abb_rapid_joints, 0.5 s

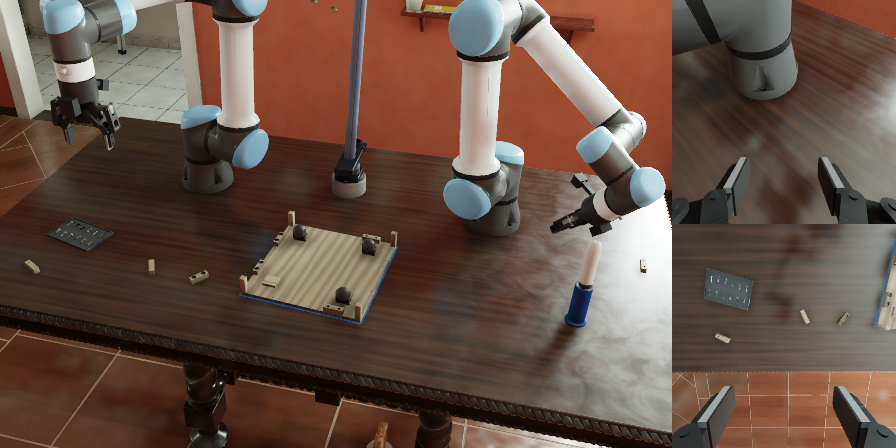R joints -20 -4 91 87 90 -20, 538 -455 367, 0 0 -100, 0 100 0, 85. L joints -68 -4 131 89 107 -22, 201 601 112, -50 -43 -75, -65 76 -1, 63. Camera 1724 401 1075, -80 -20 -56, -25 97 1
T_ROB_R: MoveAbsJ [-20.3,-4.3,91.3,87.0,89.9,-20.3], vmax, fine, tool0;
T_ROB_R: g_MoveTo 85.2;
T_ROB_L: MoveAbsJ [-68.1,-4.1,130.7,89.0,107.2,-21.5], vmax, fine, tool0;
T_ROB_L: g_MoveTo 62.7;

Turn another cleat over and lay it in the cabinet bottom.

T_ROB_R: MoveAbsJ [-20.3,-4.2,91.2,86.9,89.9,-20.3], vmax, fine, tool0;
T_ROB_L: MoveAbsJ [-79.7,16.5,110.3,77.6,104.8,-12.8], vmax, fine, tool0;
